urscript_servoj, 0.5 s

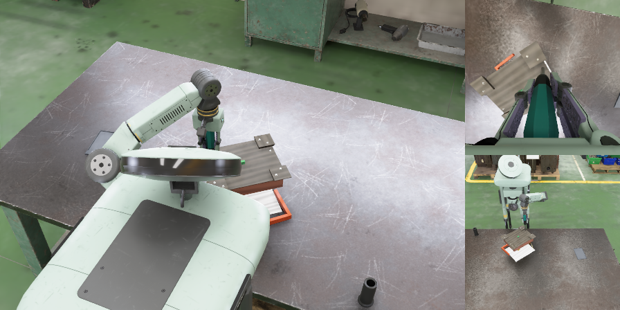R joints -84 111 57 111 57 110 133, 568 138 317, 0 -1 -100, -14 99 -1, 27. Torso joints 617. Base. Camera -529 -409 1448, 67 29 -69, 39 -92 -1
servoj([-1.4686, 1.9320, 1.0015, 1.9354, 0.9936, 1.9126, 2.3180])
rq_move(198)
set_torso([0.617])
set_base([0.000, 0.000, 0.0000])

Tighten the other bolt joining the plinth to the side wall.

servoj([-1.4671, 1.9394, 0.9910, 1.9223, 0.9851, 1.9225, 2.3195])
rq_move(255)
